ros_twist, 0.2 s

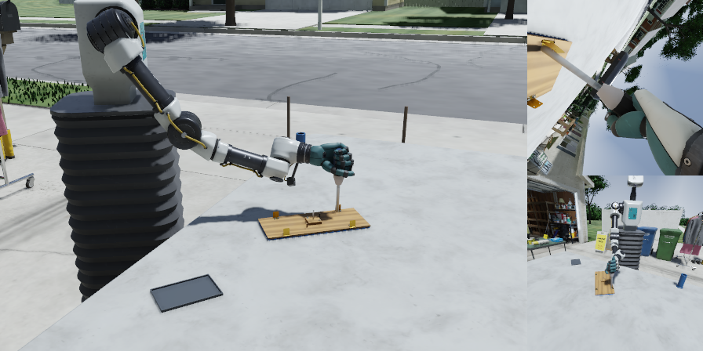R 670 -268 166, 50 -86 -7, 86 50 -3, 0, tips 35 64 102, 20 38 67, 5 36 68, -9 33 63, -23 35 57. Base. Camera 290 -1665 692, 8 93 -35, 100 -9 -1

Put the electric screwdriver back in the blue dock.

twist: {linear: {x: 0.000, y: 0.000, z: 0.000}, angular: {x: 0.00, y: 0.00, z: 0.00}}
gripper: {position: 0.000}
thumb: {thumb_x: 0.000, thumb_y: 0.000, thumb_z: 0.000}
index: {index_x: 0.000, index_y: 0.000, index_z: 0.000}
middle: {middle_x: 0.000, middle_y: 0.000, middle_z: 0.000}
ring: {ring_x: 0.000, ring_y: 0.000, ring_z: 0.000}
little: {little_x: 0.000, little_y: 0.000, little_z: 0.000}
cmd_vel: {linear: {x: 0.000, y: 0.000}, angular: {z: 0.00}}
